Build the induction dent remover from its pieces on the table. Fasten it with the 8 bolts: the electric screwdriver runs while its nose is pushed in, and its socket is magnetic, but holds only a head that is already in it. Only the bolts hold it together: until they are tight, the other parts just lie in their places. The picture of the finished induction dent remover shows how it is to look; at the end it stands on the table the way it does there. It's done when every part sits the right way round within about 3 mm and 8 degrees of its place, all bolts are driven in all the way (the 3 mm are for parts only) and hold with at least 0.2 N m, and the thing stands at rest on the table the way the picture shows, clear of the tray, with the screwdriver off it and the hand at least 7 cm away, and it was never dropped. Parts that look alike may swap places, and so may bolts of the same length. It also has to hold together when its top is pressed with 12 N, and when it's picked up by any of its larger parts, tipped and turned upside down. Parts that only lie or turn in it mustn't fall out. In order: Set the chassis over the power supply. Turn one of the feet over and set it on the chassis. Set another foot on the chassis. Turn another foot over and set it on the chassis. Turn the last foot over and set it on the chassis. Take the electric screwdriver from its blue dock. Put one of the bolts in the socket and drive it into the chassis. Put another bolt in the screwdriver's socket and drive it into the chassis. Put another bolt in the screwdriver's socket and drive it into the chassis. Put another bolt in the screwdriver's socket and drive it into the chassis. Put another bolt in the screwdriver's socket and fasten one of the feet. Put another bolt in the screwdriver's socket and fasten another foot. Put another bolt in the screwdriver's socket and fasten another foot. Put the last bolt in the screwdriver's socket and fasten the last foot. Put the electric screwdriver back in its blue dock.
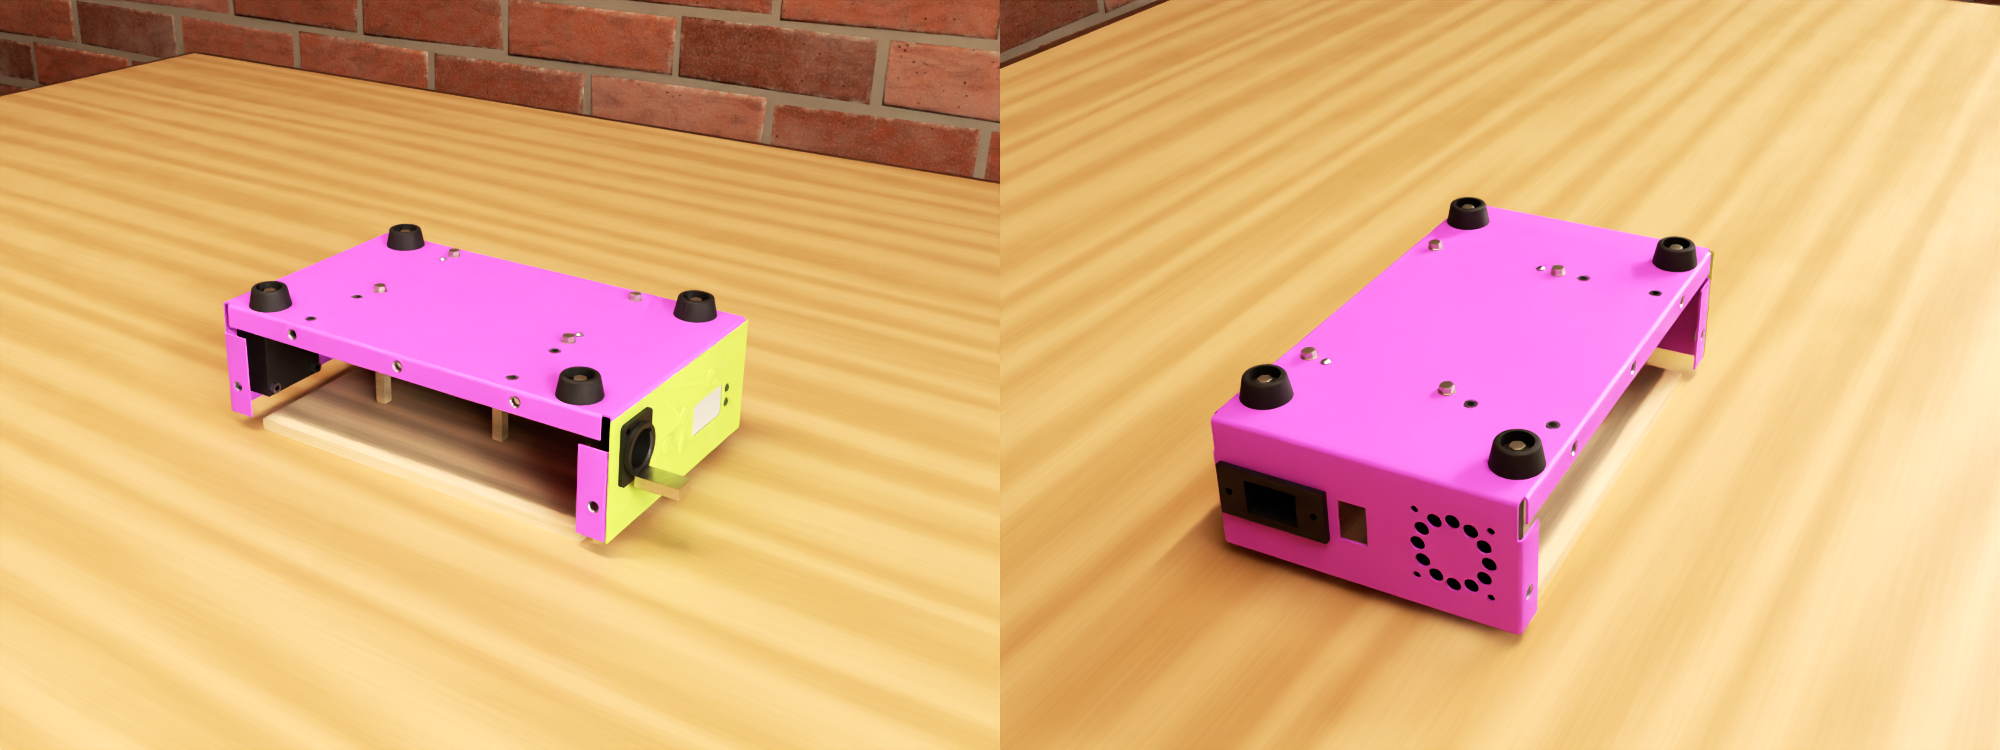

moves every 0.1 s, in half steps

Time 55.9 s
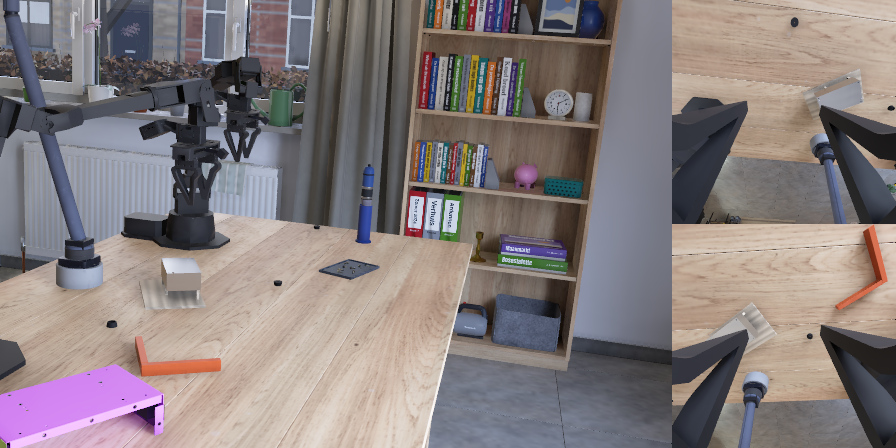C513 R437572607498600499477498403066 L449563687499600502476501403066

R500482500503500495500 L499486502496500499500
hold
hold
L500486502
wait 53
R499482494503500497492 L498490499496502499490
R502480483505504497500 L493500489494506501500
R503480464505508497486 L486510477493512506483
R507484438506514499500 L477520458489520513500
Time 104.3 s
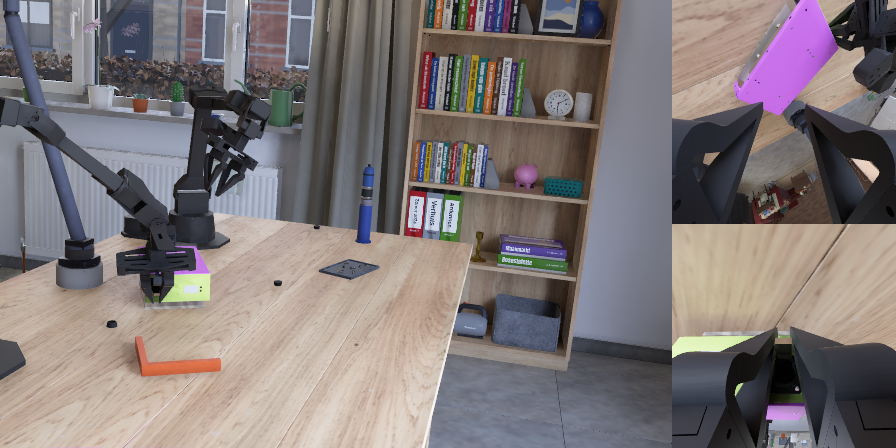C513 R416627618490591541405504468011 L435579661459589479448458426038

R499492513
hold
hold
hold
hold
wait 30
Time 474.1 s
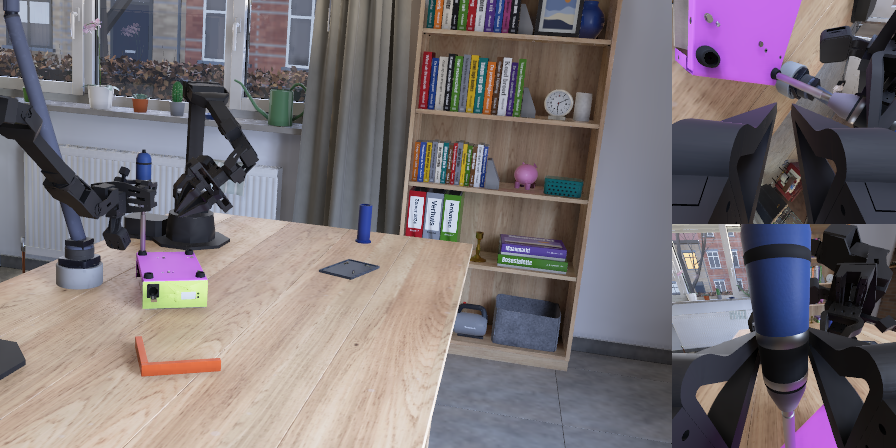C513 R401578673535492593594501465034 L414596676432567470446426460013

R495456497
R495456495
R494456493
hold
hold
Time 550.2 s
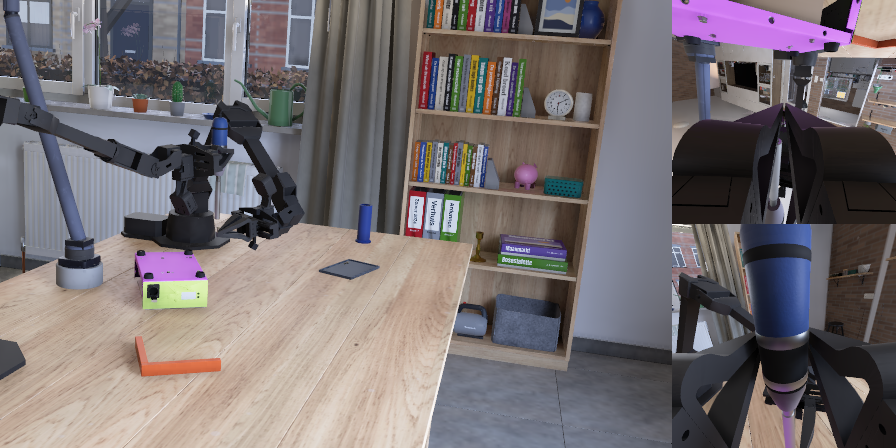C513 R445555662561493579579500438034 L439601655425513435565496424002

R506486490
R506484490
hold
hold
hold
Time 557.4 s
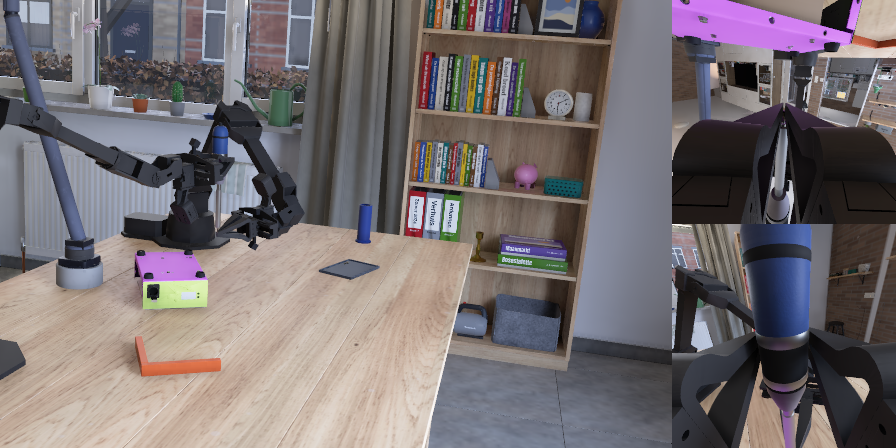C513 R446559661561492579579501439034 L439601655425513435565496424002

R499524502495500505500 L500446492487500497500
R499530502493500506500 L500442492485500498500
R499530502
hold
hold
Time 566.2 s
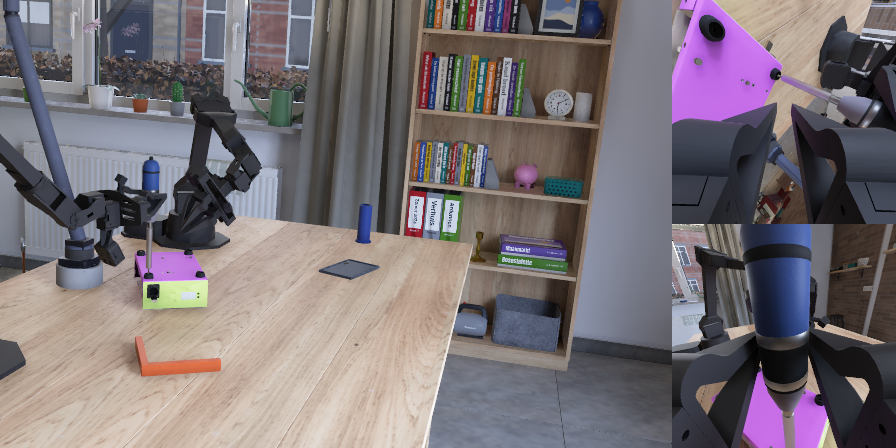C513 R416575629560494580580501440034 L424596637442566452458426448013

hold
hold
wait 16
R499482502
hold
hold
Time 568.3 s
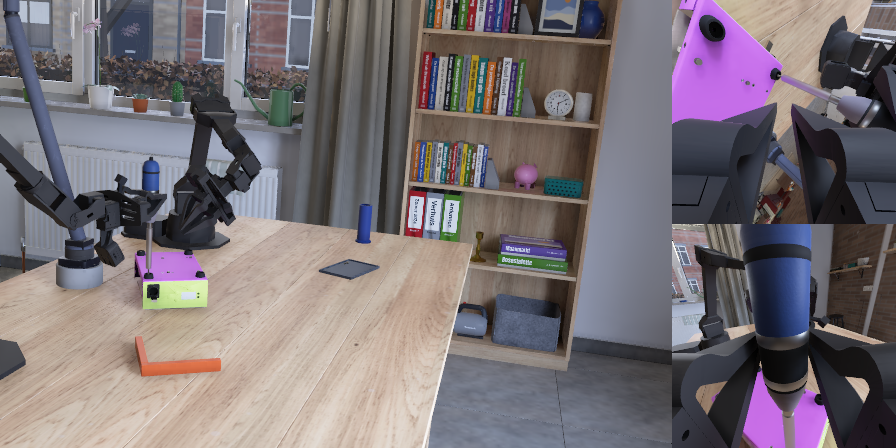C513 R416576629560494580580501440034 L424596637442566452458426448013

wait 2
R498482500
R498484500
R498486500
R498488500
R498488500
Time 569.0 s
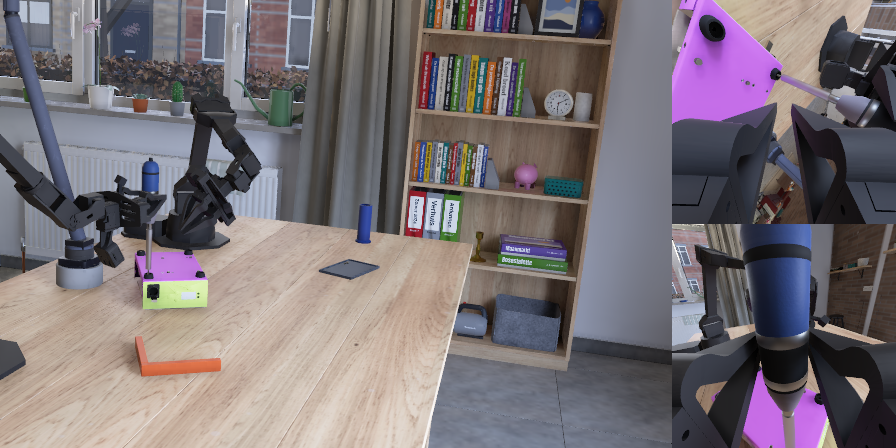C513 R416576629560494580580501440034 L424596637442566452458426448013

R500486502
R503480505505498495500
R504478509
hold
hold
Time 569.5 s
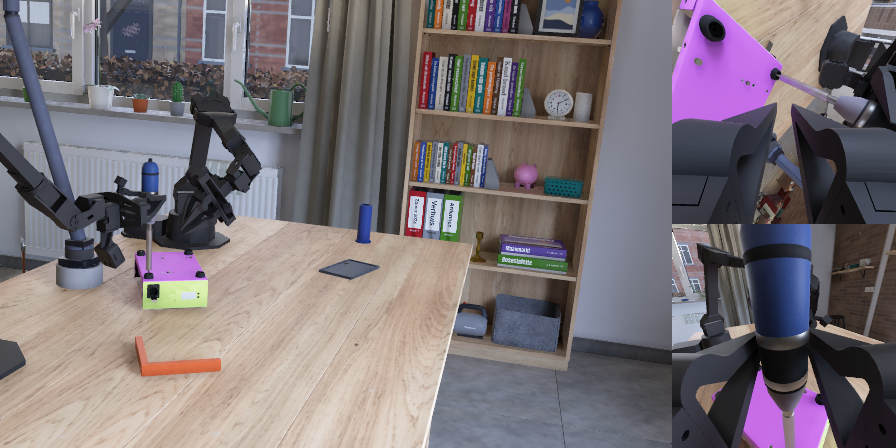C513 R416576629559494581581500441034 L424596637442566452458426448013

R508478506
hold
R506476507
R505472503
R500470498
R497468495
R496470493
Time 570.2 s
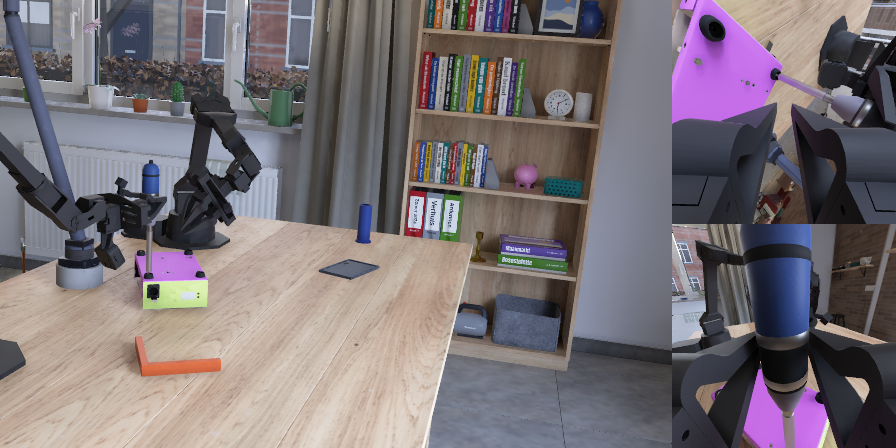C513 R416577630559495581581500441034 L424596637442566452458426448013

hold
R495470495
R498470499
R503472503
R504472507
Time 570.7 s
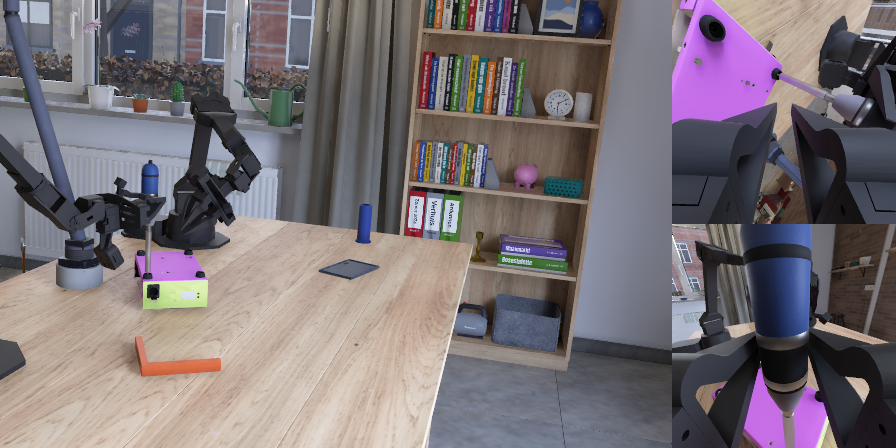C513 R416577629559495581581501441034 L424596637442566452458426448013

R506472509
R507472511
hold
hold
hold
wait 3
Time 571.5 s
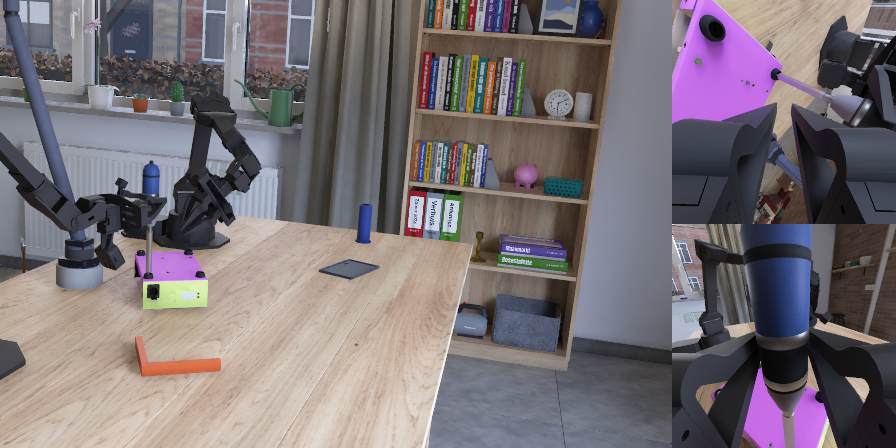C513 R416578630559495581581501441034 L424596637442566452458426448013

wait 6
R503470505
R503472505
R504474507
R504478507507500496500
R504478507
hold
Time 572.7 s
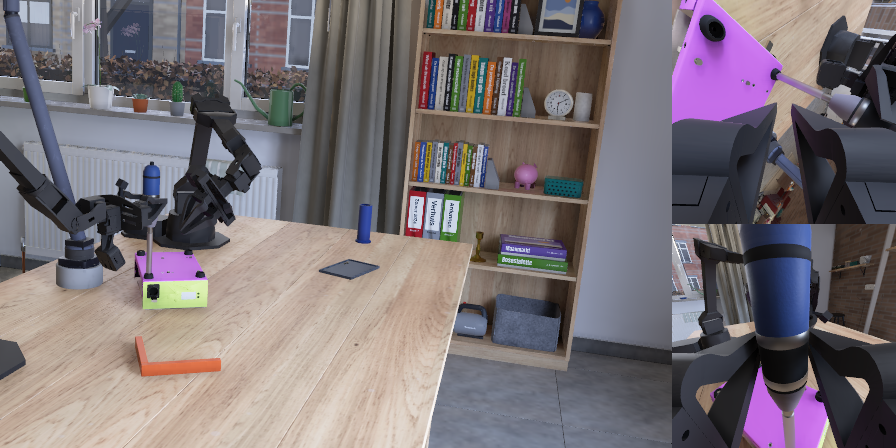C513 R417578630559495581581501441034 L424596637442566452458426448013

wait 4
R501474506
R498472500
R497472497
R495472495
hold
R494474493
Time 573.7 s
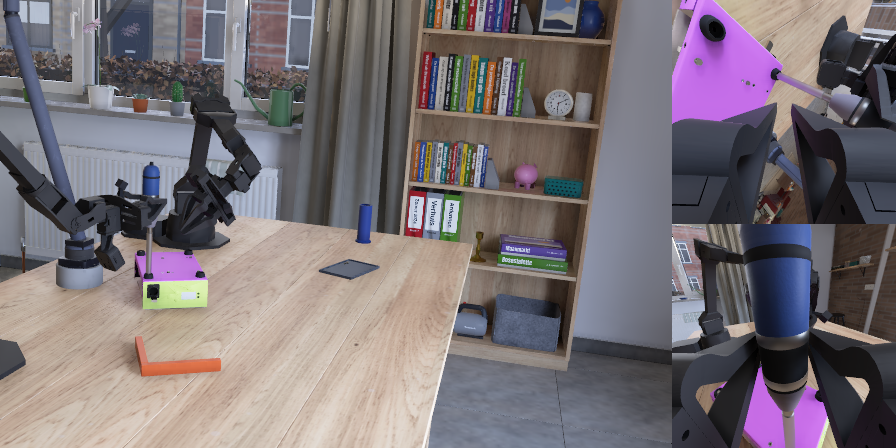C513 R416578629559495581581501441034 L424596637442566452458426448013

R495474497
R500476502
R504476507
R504476509
R505476511
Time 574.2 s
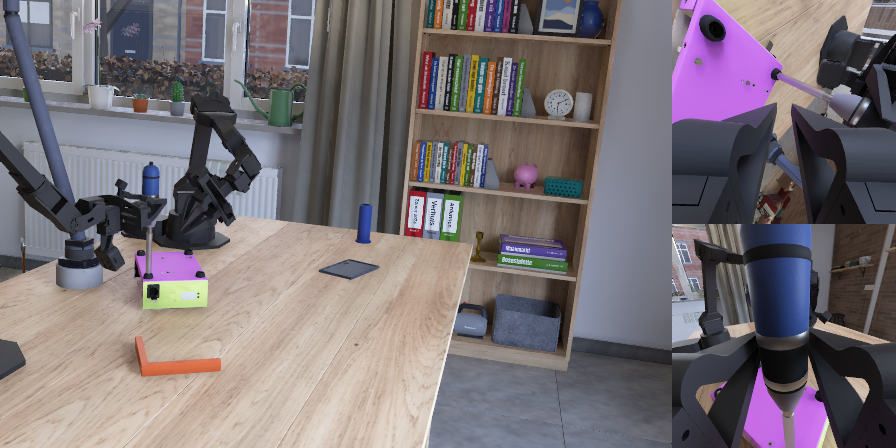C513 R416578629559495581581501441034 L424596637442566452458426448013

R507476511
hold
R500474502
R497472497
R495472495
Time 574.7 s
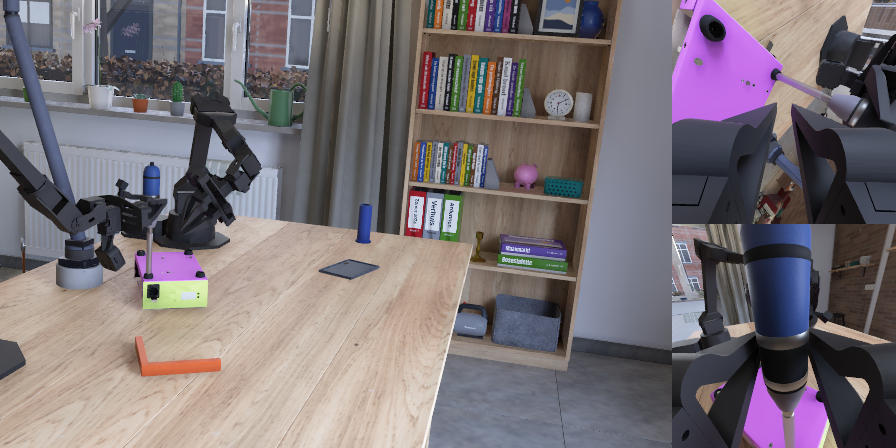C513 R417578630559495581581501441034 L424596637442566452458426448013

R494472493
hold
R497474497
R500476502505500497500
R504478507
R506478509
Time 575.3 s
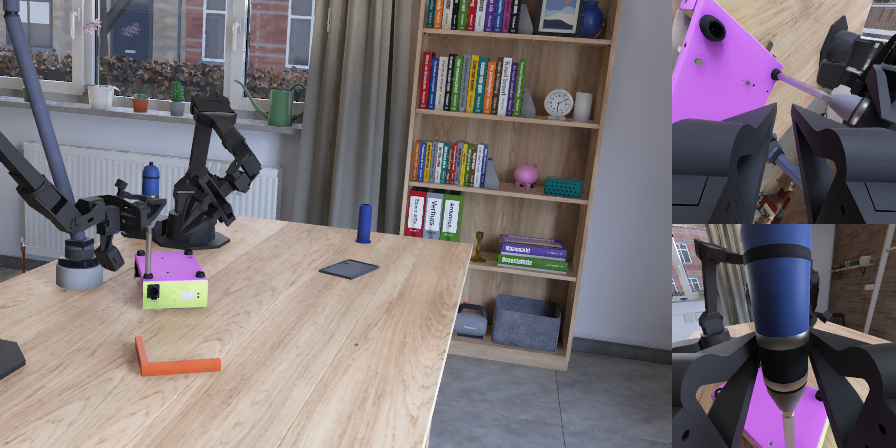C513 R416578629559495581581501441034 L424596637442566452458426448013

hold
hold
hold
hold
hold
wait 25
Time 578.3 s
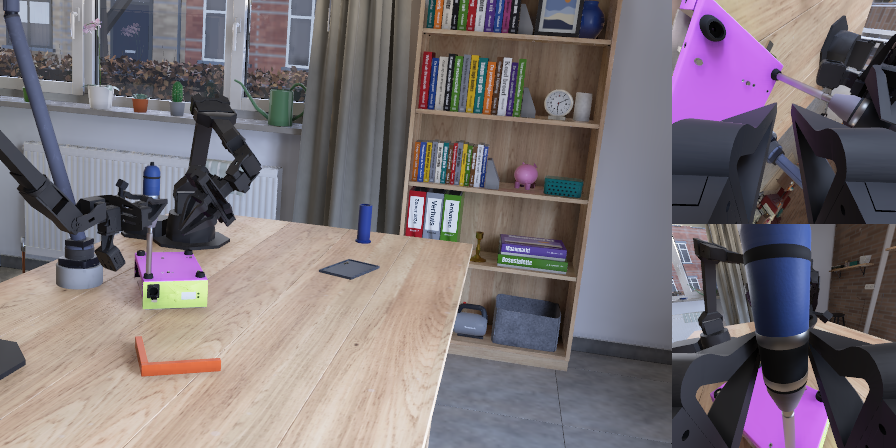C513 R417578630559495581581501441034 L424596637442566452458426448013

hold
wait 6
L508486500495502495500
L520492505494504491500
L543500514490508484500
R501478504 L567506520485512475503
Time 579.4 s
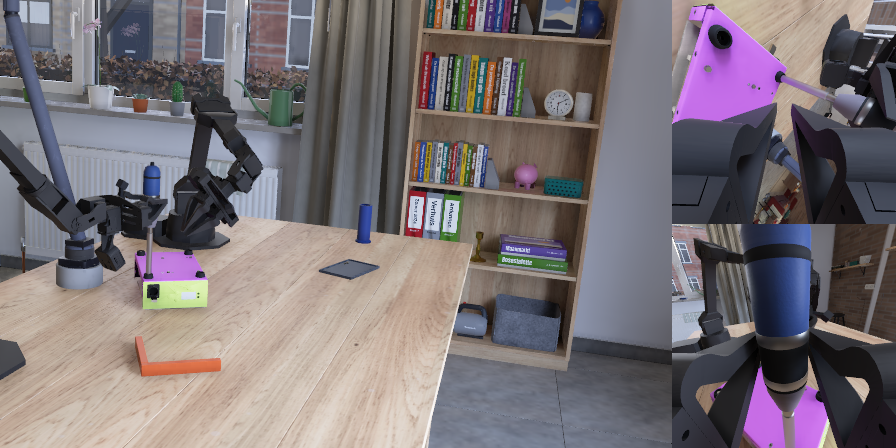C513 R417578630559495581581501441034 L426597638444568453452427451014

R501482504503500497500 L592514531483518465500
R501488504 L611518538481524457496
R501494504501500498500 L623522548482530451500
R501500504500498500500 L632526558483534449500
R501506504498498500500 L636526565485536446500
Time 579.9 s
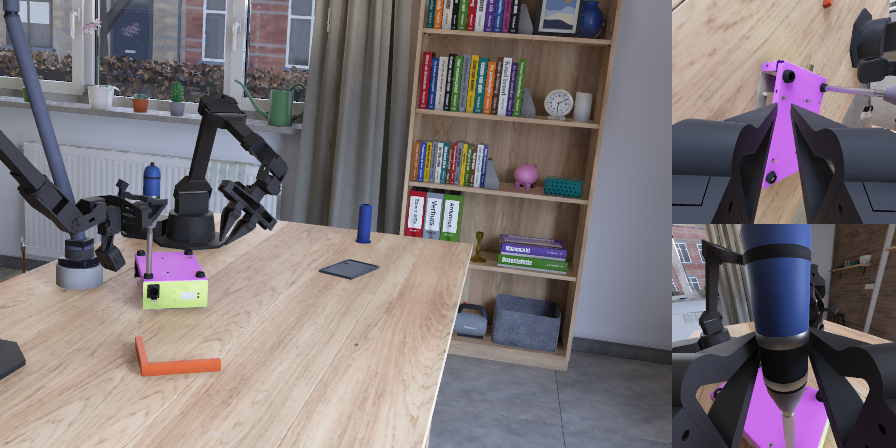C513 R417579630559495581581501441034 L447604646457578454424441472012

R501510504497500503500 L633526570487538448500
R502516501495500505500 L630526577491540449500
R502520501 L625526580494542450500
R500522502495500503500 L623524587496544451500
L620524592499546453500
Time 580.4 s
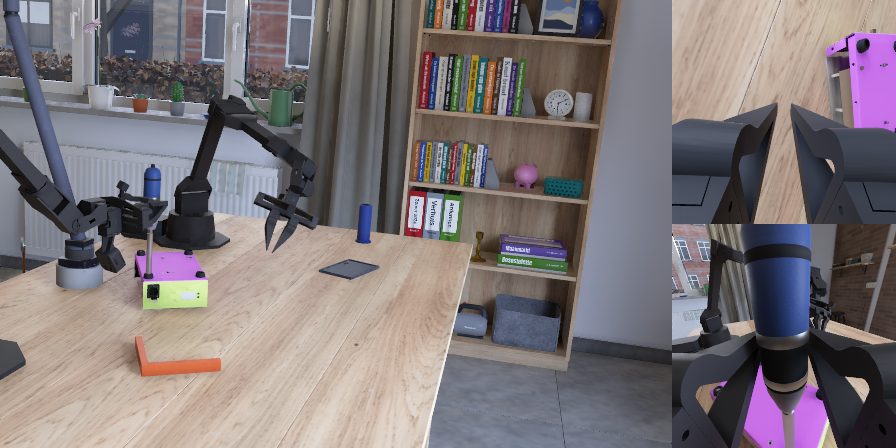C513 R417580630559496581581501441034 L472610662473588461404471501012

L616522601503546456500
R500518500495500503500 L613520606506546457500
L610516611509548461500
L607516614509550463500
R500516500 L600514619512550466500
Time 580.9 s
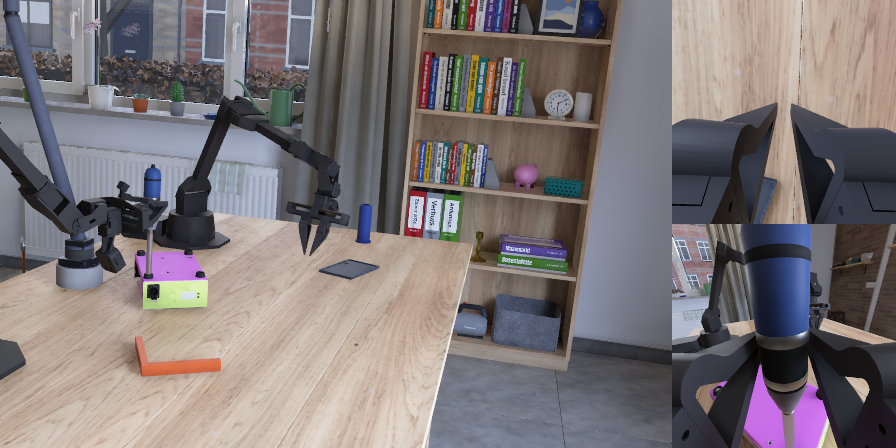C513 R417580630559496581581501441034 L493616683486595472406497535012

L594510621515550468500
L589508624517550469500
L583510628518552473500
L580510632519552477500
L577508635521552478500
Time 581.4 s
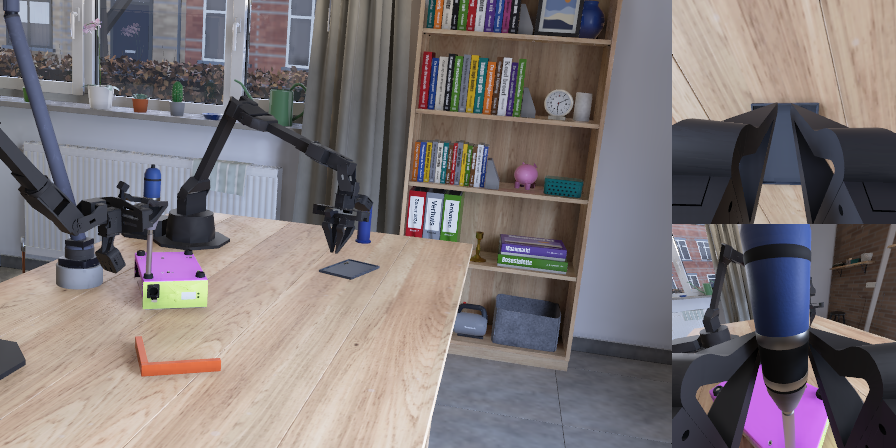C513 R417580630559496581581501441034 L509620707497599487426506567012

L566508634522550482500
L556508624521546484500
L543512605518538489500
L533514582515530492500
L521518559509520494500
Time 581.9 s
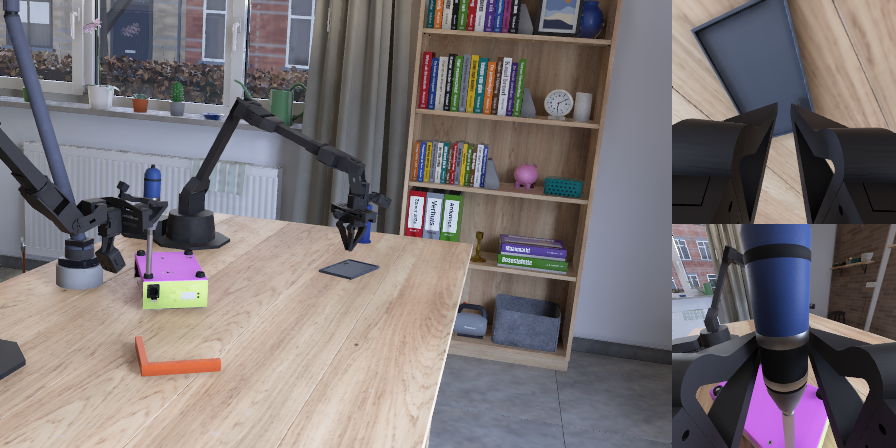C513 R417580630559497581581500441034 L518623729502600500449501586012

L512522538505512497500
L506522523
L504520516
L504514509
L504508507
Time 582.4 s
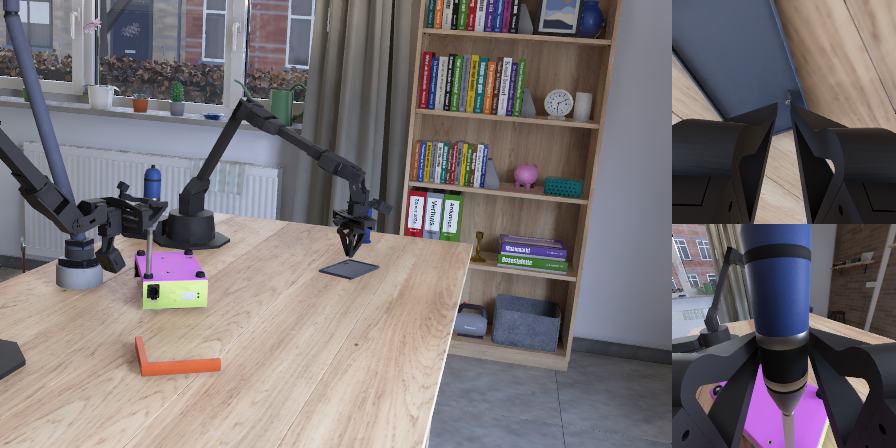C513 R417580630559497581581500441034 L519629733502600502452500588012

L504502507
hold
L505494505
hold
hold
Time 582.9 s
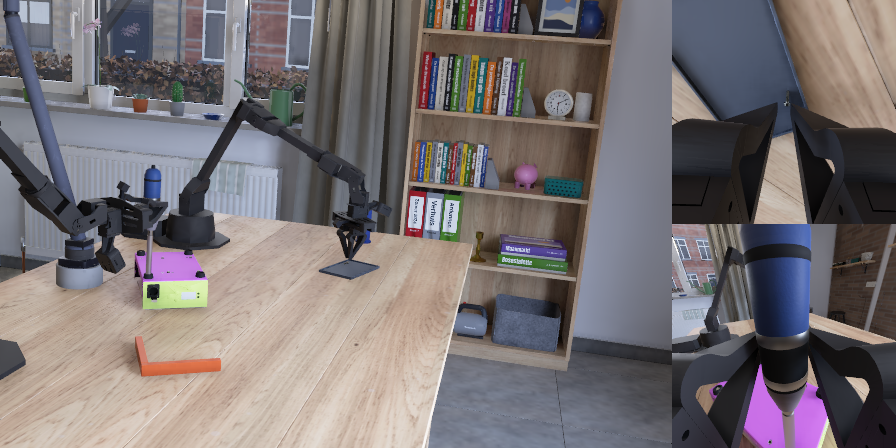C513 R417580630559497581581500441034 L519630733502600502452500588012

hold
hold
hold
hold
hold
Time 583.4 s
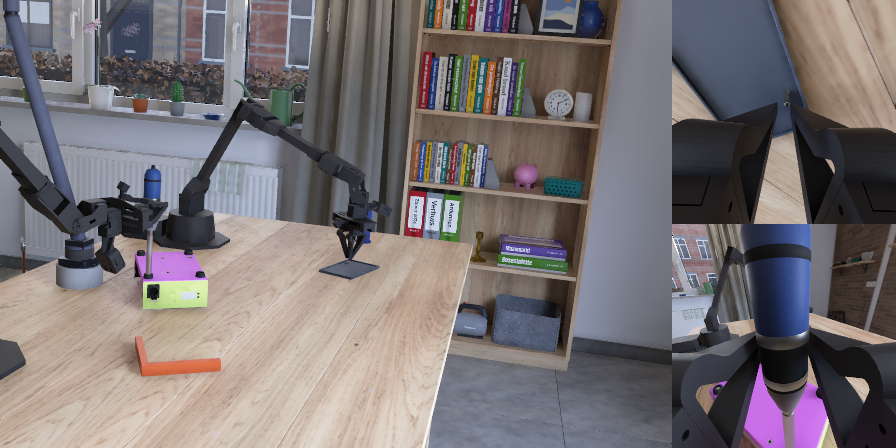C513 R417580630559497581581500441034 L519630733502600502452500588012

hold
hold
hold
hold
hold
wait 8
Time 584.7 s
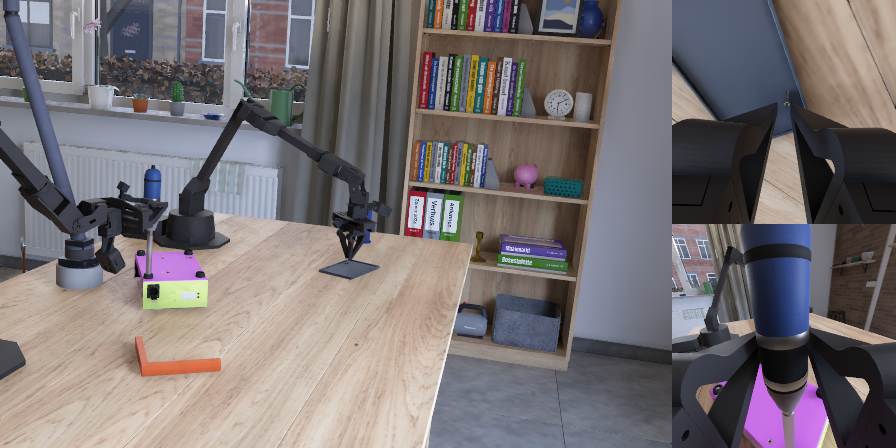C513 R417580630559497581581500441034 L519630733502600502452499588012

hold
hold
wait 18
L507492502
L507496504
L505500505
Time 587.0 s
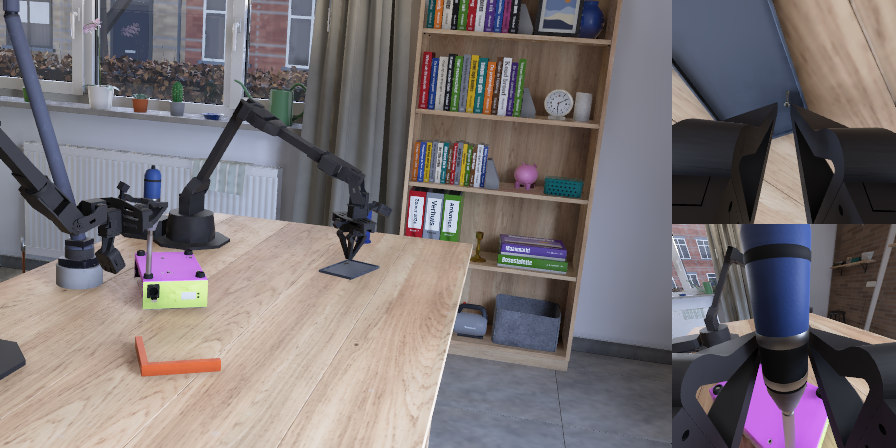C513 R417580630559497581581500441034 L519630733502600502452500588012

L503504505
L503506505
L503506505
L503504505
L503502505
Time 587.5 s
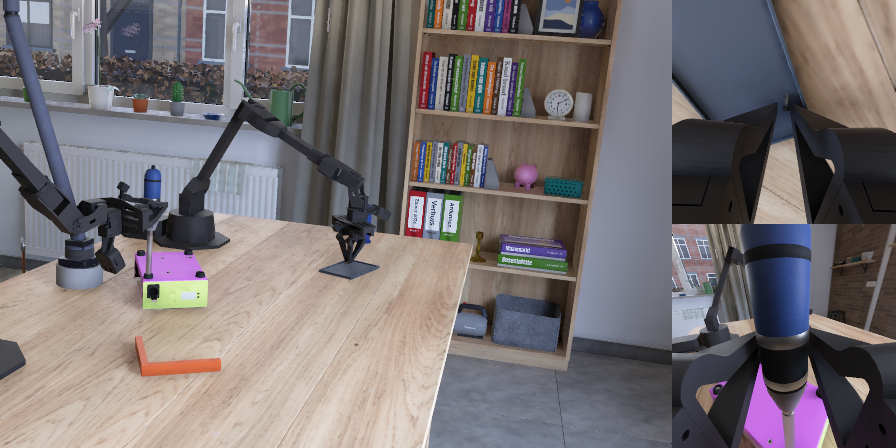C513 R417580630559497581581500441034 L519633734502600502452500588012

L503500503
hold
hold
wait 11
L505492503499500496488
hold
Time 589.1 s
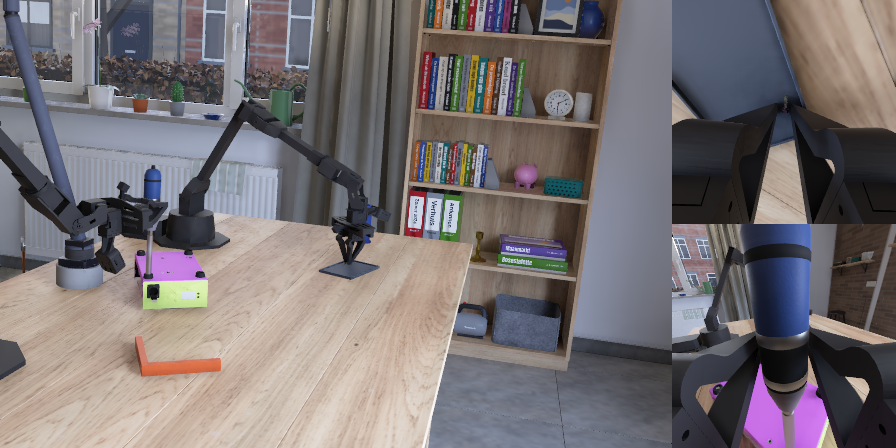C513 R417580630559497581581500441034 L519633734502600501452500588011

hold
hold
hold
hold
hold
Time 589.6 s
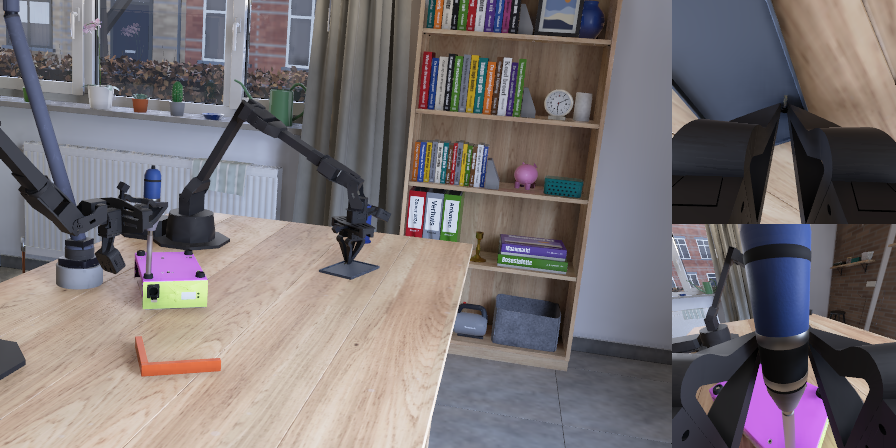C513 R417580630559497581581500441034 L519633734503600501452500588006

hold
L508488498
L511482487499500496500
L516478482
L519482477
L517484479499500494514
L515486484499500494506
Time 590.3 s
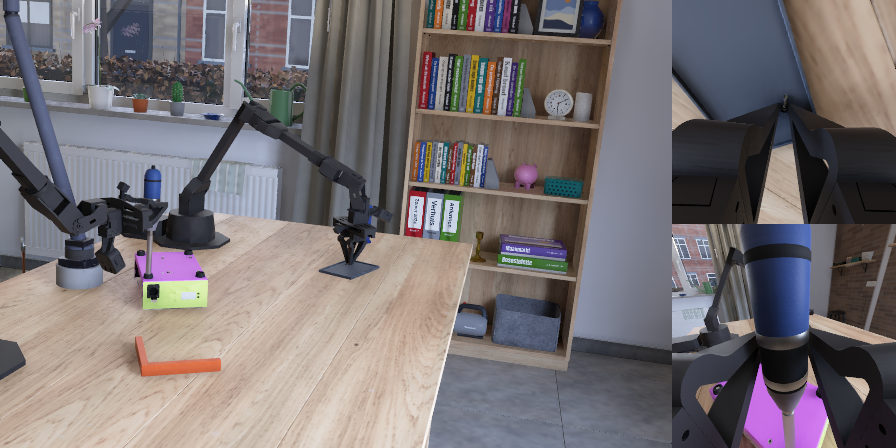C513 R417580630559497581581500441034 L519633732502600502452499588013

hold
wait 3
L512474491
L514458490498502490500
L512444491
L512430489495502489500
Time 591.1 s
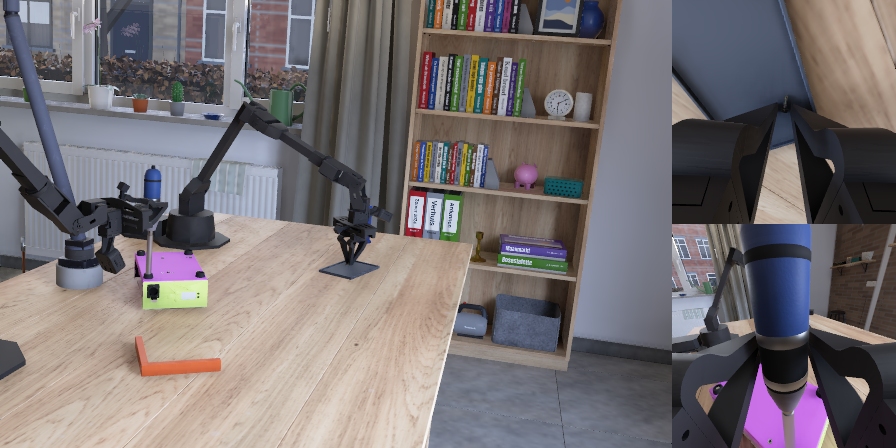C513 R417580630559497581581500441034 L519633732502600502452499588012

L510420489495502489500
L505422488496502491500
L500444490496502493500
L495474489497502497500
L495494487497502497503
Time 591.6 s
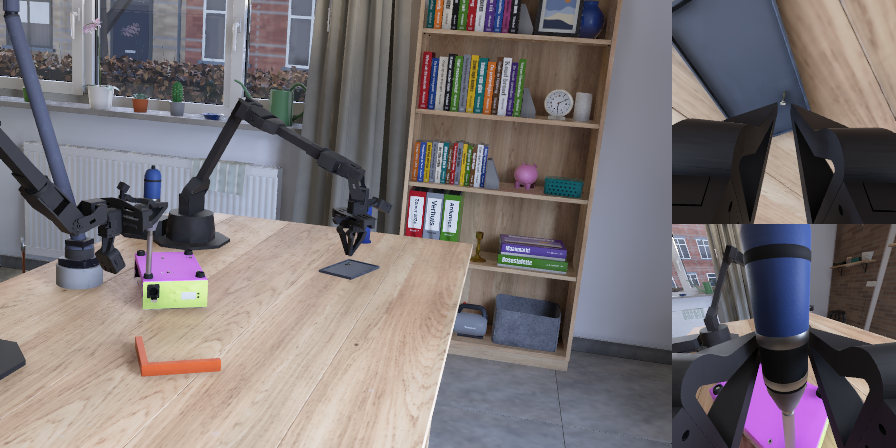C513 R417580630559497581581500441034 L518627731502600502452500588012

L493504487
L495506487499502496495
L497504488
hold
L500498494500500498504
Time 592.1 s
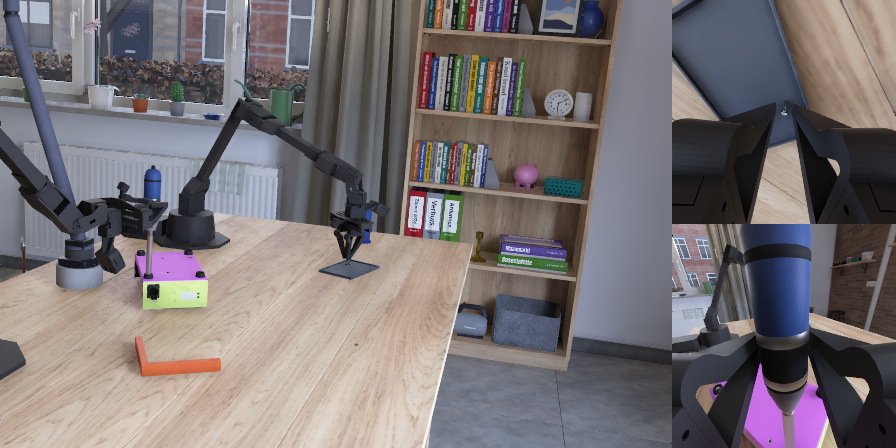C513 R417580630559497581581500441034 L517629730503600501453500588015

hold
hold
hold
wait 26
L503494495
L503498495
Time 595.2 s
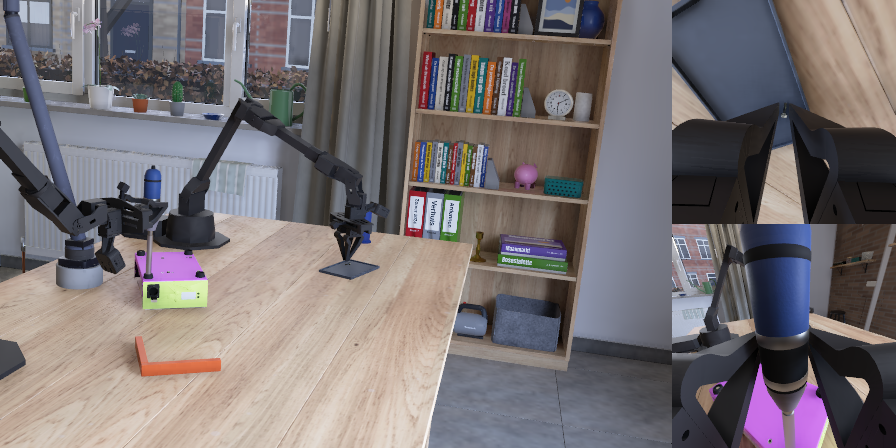C513 R417580630559497581581500441034 L517630730502600502453500588009

L500504494
L499506494
L499506494
L500504494
L500502494
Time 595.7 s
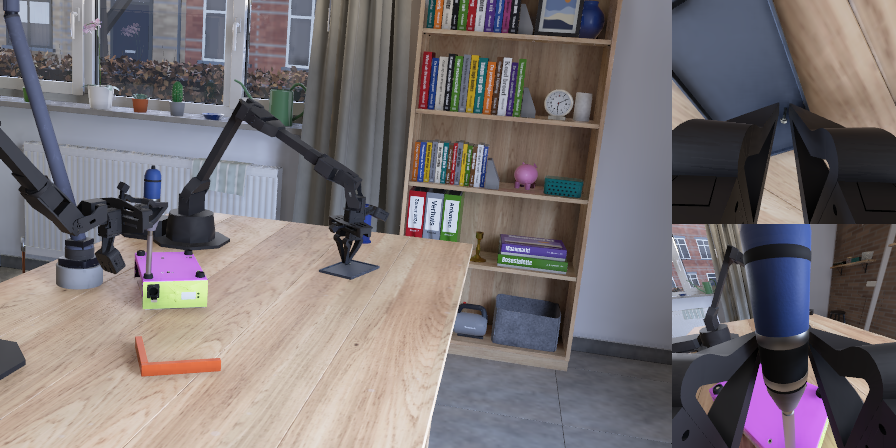C513 R417580630559497581581500441034 L517632730502600501453500588009

L501500496
hold
hold
L503494495
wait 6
L503494495499500496491
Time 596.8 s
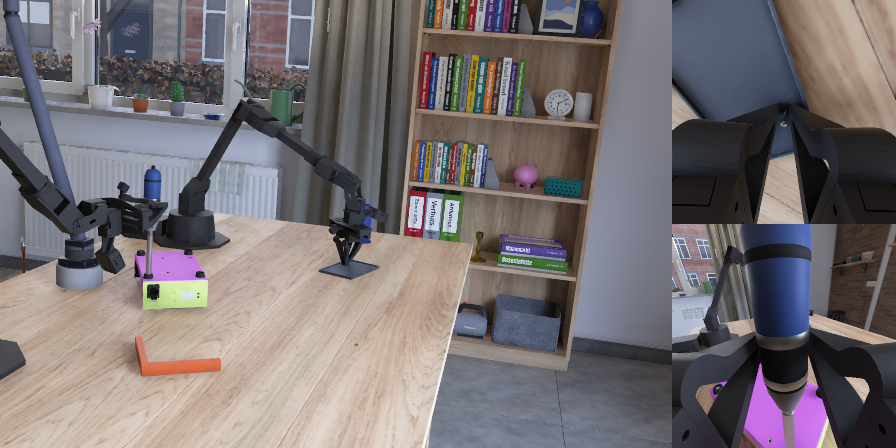C513 R417580630559497581581500441034 L517633730502600501453500588009

hold
hold
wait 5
L503488495
L507472494497500495500
L513452493496500493500
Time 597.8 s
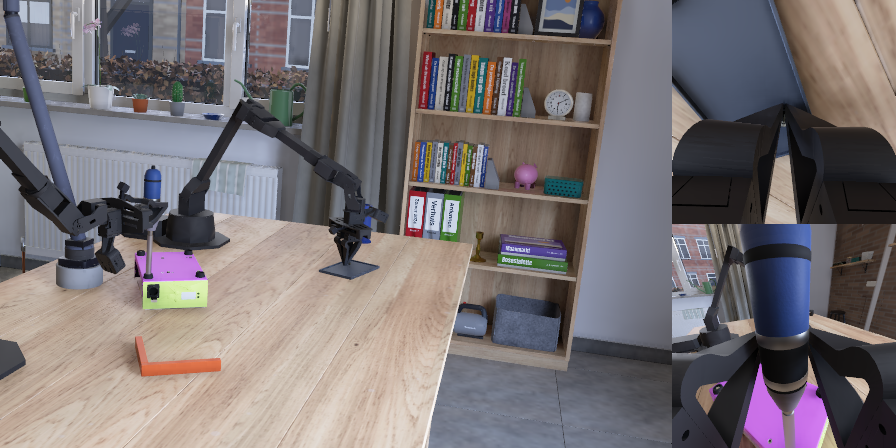C513 R417580630559497581581500441034 L517633730503600501453500588002

L513438493
L515426492496500491500
L516424492
L515432492
hold
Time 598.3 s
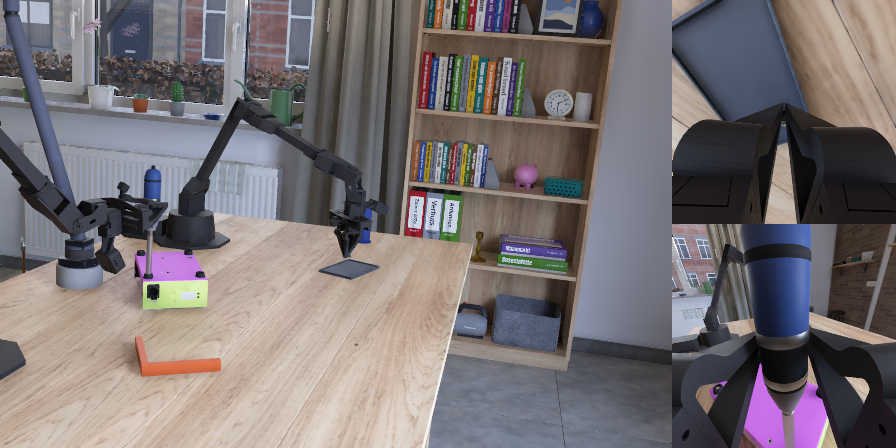C513 R417580630559497581581500441034 L516628730502600501453500588002

hold
hold
hold
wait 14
L509460485494496491500
L503458479492488494500
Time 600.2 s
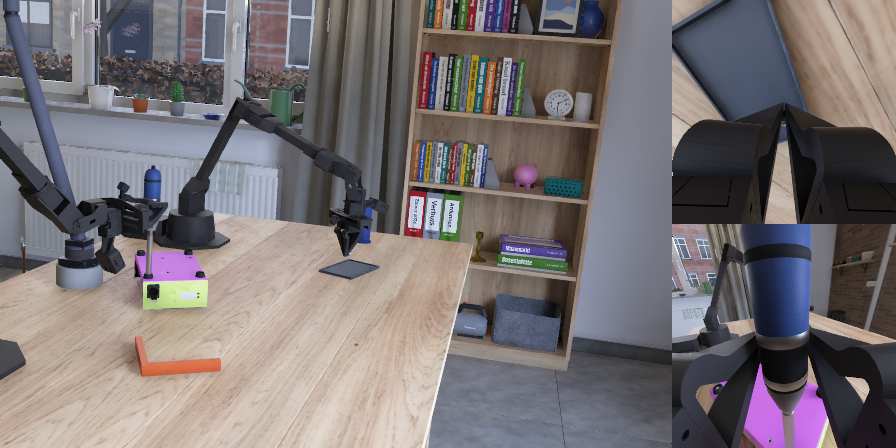C513 R417580630559497581581500441034 L516627729502600501452500588002

L491454465489478499500
L480450451484468504500
L465444434482456511500
L453438421479444516500
L439440412479438524500
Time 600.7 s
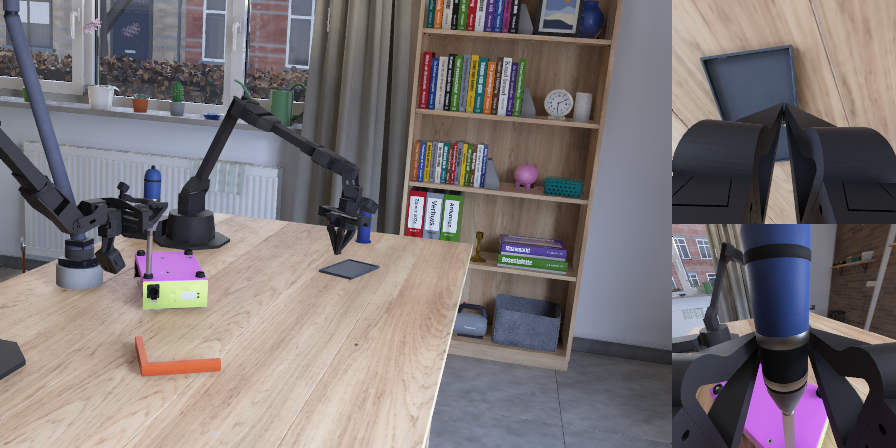C513 R417580630559497581581500441034 L509624721492599493428499570002

L428444409479434530500
L423450408482432533500
L424452410484430537500
L422460410489432540500
L422464410492434543500
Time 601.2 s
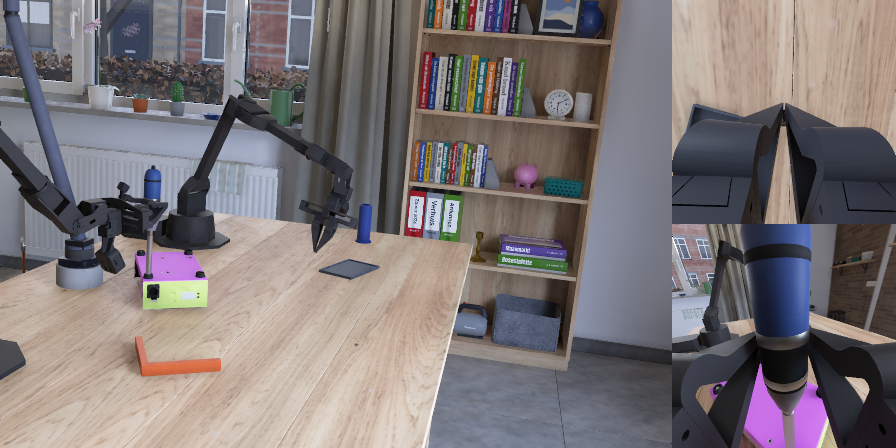C513 R417580630559497581581500441034 L494620704473593477406480528002

L423470414495434547500
L422474418498436550500
L421474423503438553500
L421470425505440554500
L422466427508442558500
